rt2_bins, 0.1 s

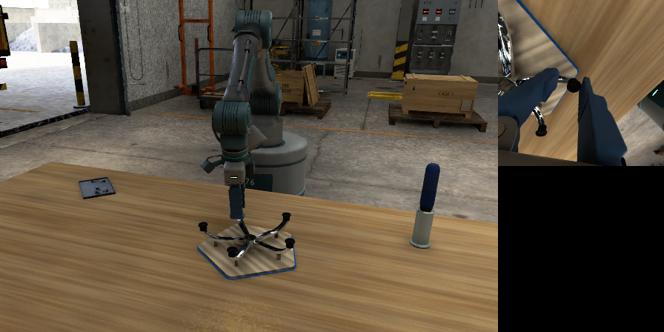R 616 98 823, -21 -1 -98, -95 -25 21, 38. Base. Camera 1503 407 1265, -90 -28 -34, -31 95 1

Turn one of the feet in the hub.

0 128 128 129 128 128 128 148 128 128 128
